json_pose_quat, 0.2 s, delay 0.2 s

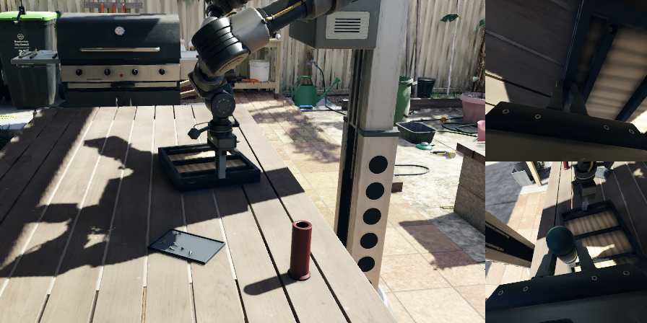R 351 -104 200, -19 75 -63, 97 24 0, 36. L 383 166 45, -1 0 -100, 25 -97 0, 13. Base. Camera 453 1439 543, -10 -93 -34, -99 10 2
{"right": {"position": [0.351, -0.104, 0.200], "rotation": [0.338, -0.557, -0.711, -0.265], "gripper": 0.036}, "left": {"position": [0.383, 0.166, 0.045], "rotation": [0.001, 0.992, 0.128, -0.003], "gripper": 0.013}, "base": [0.000, 0.000, 0.000]}

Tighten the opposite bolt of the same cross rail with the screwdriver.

{"right": {"position": [0.350, -0.104, 0.198], "rotation": [0.337, -0.561, -0.707, -0.267], "gripper": 0.000}, "left": {"position": [0.383, 0.166, 0.046], "rotation": [0.000, 0.992, 0.127, -0.001], "gripper": 0.000}}
